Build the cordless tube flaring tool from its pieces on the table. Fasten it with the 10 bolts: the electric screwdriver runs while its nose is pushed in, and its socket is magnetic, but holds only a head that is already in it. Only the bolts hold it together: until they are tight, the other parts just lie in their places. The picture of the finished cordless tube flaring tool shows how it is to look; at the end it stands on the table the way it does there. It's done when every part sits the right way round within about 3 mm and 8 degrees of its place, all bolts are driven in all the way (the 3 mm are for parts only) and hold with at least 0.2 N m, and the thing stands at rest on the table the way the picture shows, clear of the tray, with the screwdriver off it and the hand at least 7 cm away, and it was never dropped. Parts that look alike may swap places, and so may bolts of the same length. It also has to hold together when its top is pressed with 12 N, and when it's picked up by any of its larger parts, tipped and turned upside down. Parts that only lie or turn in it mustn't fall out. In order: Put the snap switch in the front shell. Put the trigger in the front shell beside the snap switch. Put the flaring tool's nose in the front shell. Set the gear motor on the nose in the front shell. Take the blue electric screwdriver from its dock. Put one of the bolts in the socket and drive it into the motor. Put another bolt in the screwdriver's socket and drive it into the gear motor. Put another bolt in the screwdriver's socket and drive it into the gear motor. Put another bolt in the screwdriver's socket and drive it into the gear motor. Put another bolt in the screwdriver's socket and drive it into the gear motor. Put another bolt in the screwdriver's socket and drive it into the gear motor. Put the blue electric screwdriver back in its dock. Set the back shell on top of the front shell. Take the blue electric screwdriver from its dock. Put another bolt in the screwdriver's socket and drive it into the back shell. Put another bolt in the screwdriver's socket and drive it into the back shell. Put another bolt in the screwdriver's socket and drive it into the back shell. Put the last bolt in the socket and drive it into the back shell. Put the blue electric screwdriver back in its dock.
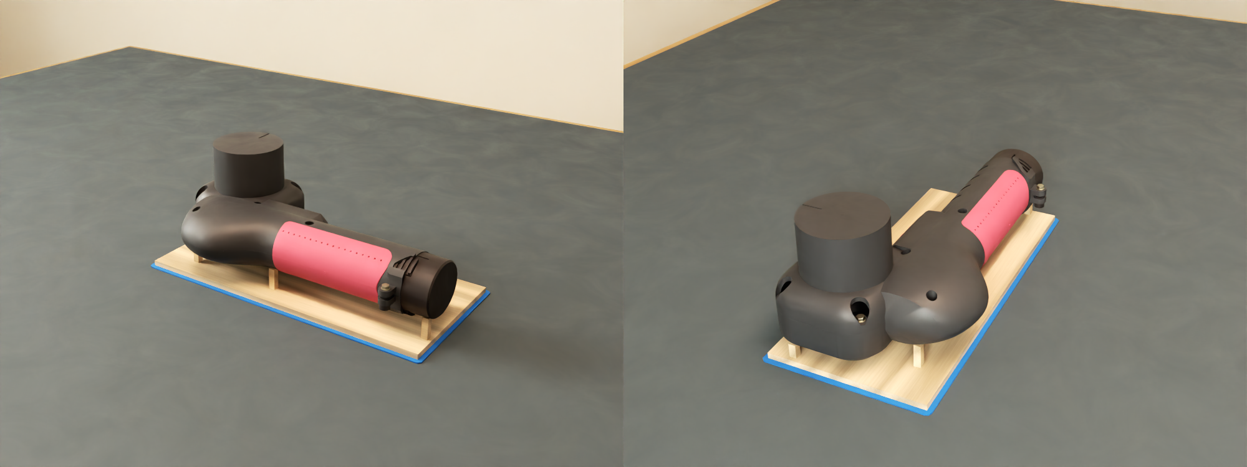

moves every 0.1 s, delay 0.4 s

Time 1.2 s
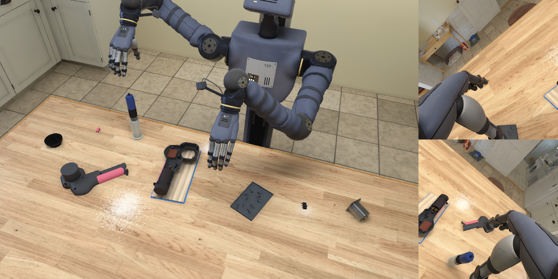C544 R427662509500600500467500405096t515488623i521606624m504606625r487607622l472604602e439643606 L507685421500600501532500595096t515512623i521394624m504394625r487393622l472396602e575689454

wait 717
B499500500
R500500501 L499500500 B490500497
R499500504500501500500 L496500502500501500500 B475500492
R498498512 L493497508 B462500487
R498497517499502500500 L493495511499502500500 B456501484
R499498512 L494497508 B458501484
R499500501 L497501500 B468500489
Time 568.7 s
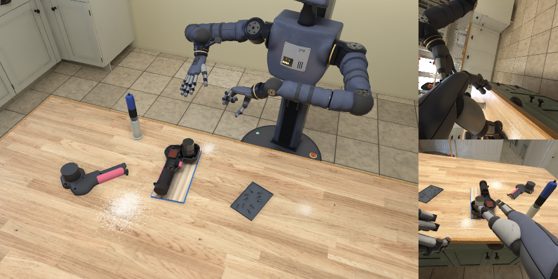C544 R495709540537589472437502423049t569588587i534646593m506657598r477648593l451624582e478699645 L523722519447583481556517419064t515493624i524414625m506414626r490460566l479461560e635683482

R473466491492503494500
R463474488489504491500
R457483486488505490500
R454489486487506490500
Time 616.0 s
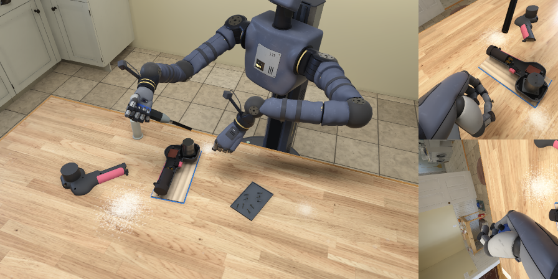C544 R444664439526469408449576460000t537564603i521539569m505537569r491534568l478532567e470701557 L510719460479589541561479577000t518460606i519448607m506455562r490457556l478458551e614664444

L498496498507482509500e502503500
Ri499506482 L499497499505487506500
L500497500504492504500
L500498500502496502500
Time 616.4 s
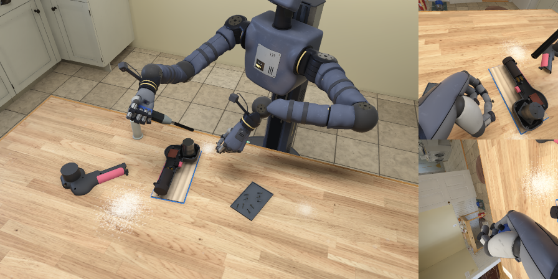C544 R445664437526469409450577460000t537564603i521539569m505537569r491534568l478532567e471700556 L508716458443573538526472593000t518460606i519448607m506455562r490457556l478458551e620669444

hold
L500500501
hold
hold
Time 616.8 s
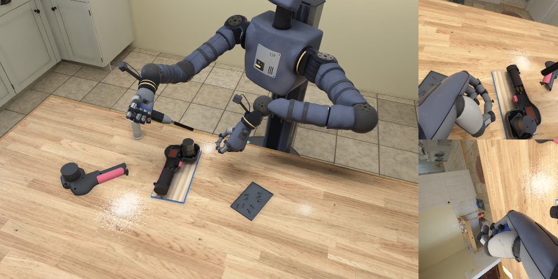C544 R445664438526469409450577460000t537564603i520539569m505537569r491534568l478532567e471700556 L507714457433566533515468594000t518460606i519448607m506455562r490457556l478458551e621670444

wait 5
Rt497510494
Ri501506482
hold
hold
hold
Rl500506478
hold
hold
Ri500506482
hold
hold
hold
hold
Ri499506482
Rl501507478
hold
hold
Rt498510494
Ri500506482
hold
hold
hold
hold
Rt497510493i501505482
hold
hold
hold
hold
Rt497510495
hold
Ri500506482
hold
hold
hold
Ri500506482
Rm499507482
hold
hold
Rt496511493
hold
hold
hold
hold
Rl500506478
hold
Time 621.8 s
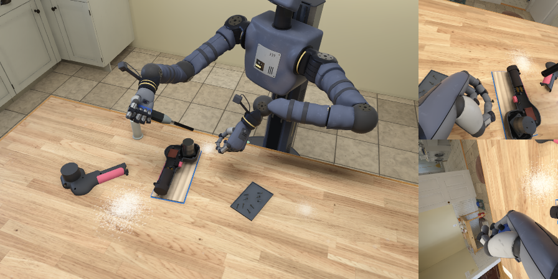C544 R445664438526469409450577460000t537564603i520539569m506537569r491534568l478532567e471700556 L507714457433567533515468594000t518460606i519448607m506455562r490457556l478458551e620670444

hold
hold
hold
hold
hold
Rl501507478
hold
hold
hold
hold
hold
Rt497511493
Rm500507482
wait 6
R502500500
R506505499504502500500
R510511498507503501500
R516517497510505501500
R520522496513506501500
R523524495514507501500t498510493
R522523496512506501500m499507482
R519517498508504501500
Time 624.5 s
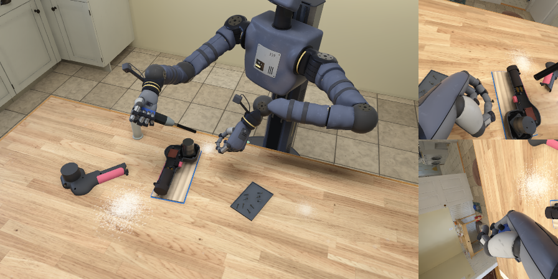C544 R448668437523475406448578467000t537564603i520539569m506537569r491534568l478532567e471701556 L507714457433567533515468594000t518460606i519448607m506455562r490457556l478458551e620670444

R515510500505502500500
R513506501l500507478e500503500
R510504502
hold
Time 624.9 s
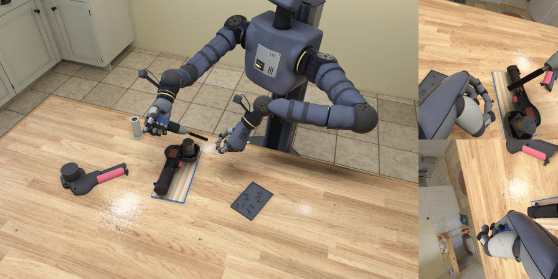C544 R457679435515492401444581485000t537564602i520539569m506537569r491534568l478532567e475703553 L507714457433566533515468594000t518460606i519448607m506455562r490457556l478458551e620670444

hold
hold
Rt497510495 Li503512490
hold
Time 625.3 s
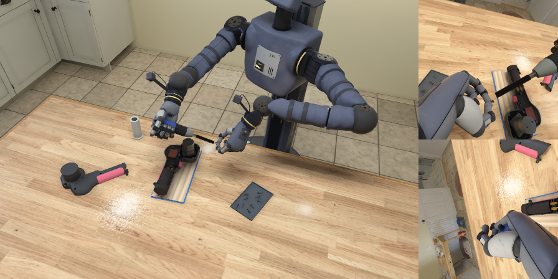C544 R462682435513495401443581488000t537564602i520539569m505537569r491534568l477532567e475706553 L507714457433566533515468594000t518460606i519448607m506455562r490457556l478458551e620670444

R501500500501500500500
hold
hold
R500498501t496510493
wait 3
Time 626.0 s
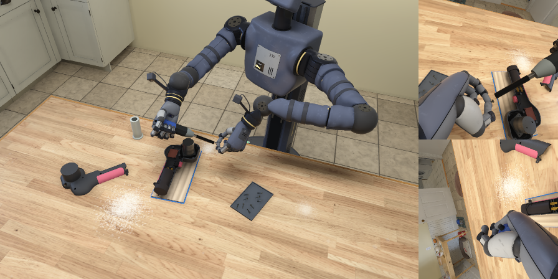C544 R462682435514495401443581488000t537564602i520539569m505537569r491534568l477532567e476706553 L507714457433566533515468594000t518460606i519448607m506455562r490457556l478458551e620670444

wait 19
Rl501507478
hold
Lt502490495
hold
L500499499
L500499496
Rt497509495 L499498495
L498497497
L498497499
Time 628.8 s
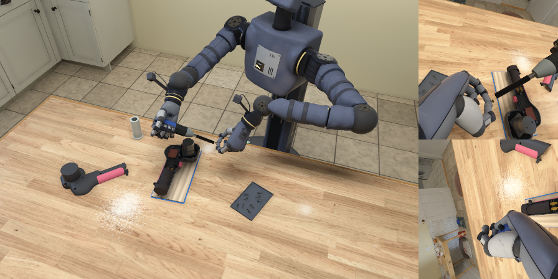C544 R462682435514495401443581488000t537564602i520539569m505537569r491534568l478532567e476706553 L507714457433567533515468594000t518460606i519448607m506455562r490457556l478458551e620670444

L498498501
Rl500507478 L498498501
L498498502
L499499502498499500500e496496500
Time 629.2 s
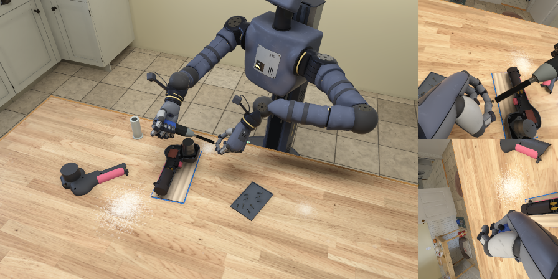C544 R462682435514495401443581488000t537564602i520539569m505537569r491534568l478532567e476706553 L506714455433566533515468594000t518460606i519448607m506455562r490457556l478458551e620670444

Rt498510494 L499499501496498500500
hold
L500500500505503500500
L500500499508504500500
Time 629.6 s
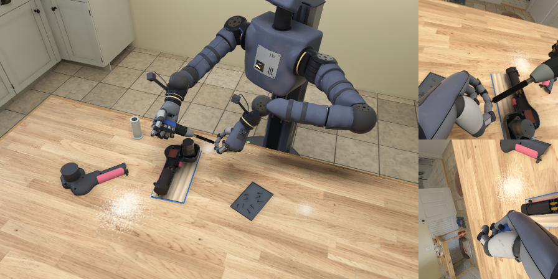C544 R462682435514495401443581488000t537564603i520539569m505537569r491534568l477532567e476706553 L505713456433567533515469594000t518460606i519448607m506455562r490457556l478458551e619670444

L501498499501500500500
Rt497510494 L501498500494497500500
L500498502494497500500
L500499502499499500500
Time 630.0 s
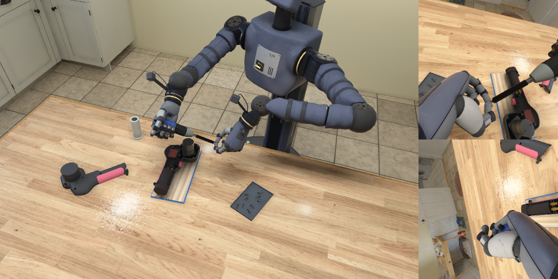C544 R462682435514495401443581488000t537564603i520539569m505537569r491534568l477532567e475706553 L505713456434566535516467593000t518460606i519448607m506455562r490457556l478458551e619669444

L500500501506503500500
L500501500507505501500
L499500499501501500500
L499498500496497500500
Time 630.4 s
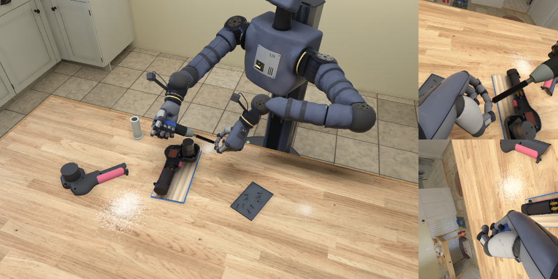C544 R462682435514495401443581488000t537564603i520539569m505537569r491534568l477532567e476706553 L505713456433568530513471595000t518460606i519448607m506455562r490457556l478458551e619669444

hold
hold
hold
hold
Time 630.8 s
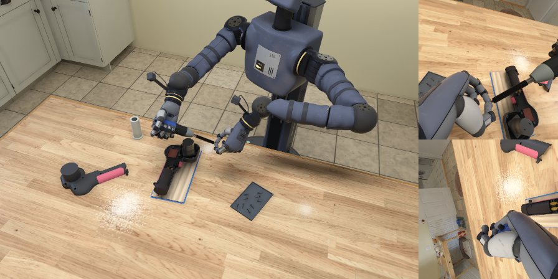C544 R462682435514495401443581488000t537564603i520539569m505537569r491534568l477532567e475706553 L505713456433566534515468593000t518460606i519448607m506455562r490457556l478458551e619669444

Rt496510494 L500499500
R501500501
hold
hold
